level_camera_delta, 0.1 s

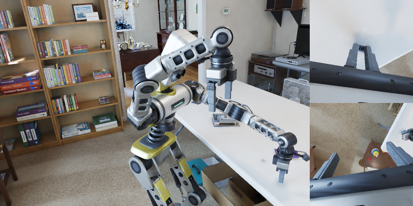R 194 303 735, 1 100 0, 63 -1 78, 110. L 539 792 915, 0 100 0, -54 0 -84, 17. Base. Camera 1580, -3 37 93, 100 8 0

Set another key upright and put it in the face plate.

R500500500 L499476504500500500496
